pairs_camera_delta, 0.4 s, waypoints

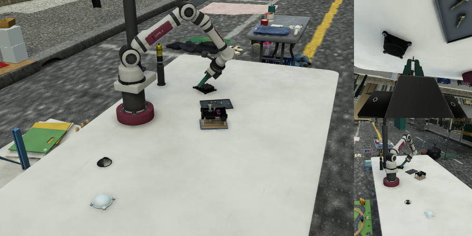R 120 -170 1825, -45 50 74, -57 47 -67, 8. Camera 1535, -4 -88 -47

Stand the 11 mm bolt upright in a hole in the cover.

position x=-26 y=-30 z=+67 rotation rx=+16.4 ry=+3.3 rz=+24.9 grip=-8
